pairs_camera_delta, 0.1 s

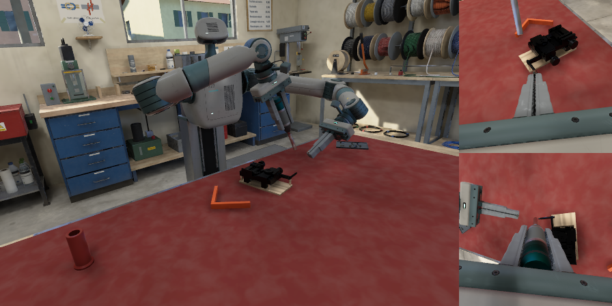R 191 -103 906, 42 79 45, -76 57 -29, 34. L 318 3 1021, -72 69 -11, -41 -29 86, 3. Base. Camera 481, -7 -94 -35

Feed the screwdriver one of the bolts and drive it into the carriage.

R: position x=+44 y=-8 z=+26 rotation rx=+0.0 ry=-2.4 rz=-2.8 grip=-34 | L: position x=+0 y=+0 z=+0 rotation rx=+0.0 ry=+0.0 rz=-0.1 grip=-2
